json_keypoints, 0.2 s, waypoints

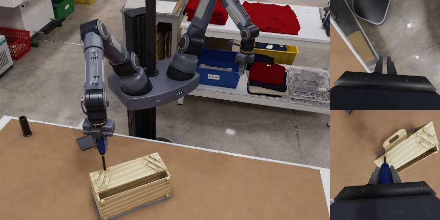R 447 -508 293, 0 0 -100, 62 79 0, 30. L 345 330 312, 0 -1 -100, -26 97 -1, 11. Base. Camera 1339 -799 1186, -66 43 -62, 54 84 2
{"right": {"points": [447.1, -507.8, 413.3, 432.1, -527.6, 293.3, 462.8, -488.5, 293.3]}, "left": {"points": [345.2, 331.6, 432.3, 340.7, 345.2, 312.1, 348.8, 315.2, 312.4]}, "base": [0.0, 0.0, 0.000]}

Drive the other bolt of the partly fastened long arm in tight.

{"right": {"points": [447.6, -508.1, 409.1, 441.0, -515.8, 289.1, 453.6, -499.8, 289.1]}, "left": {"points": [345.4, 331.4, 432.3, 340.8, 345.1, 312.1, 348.9, 315.1, 312.4]}}
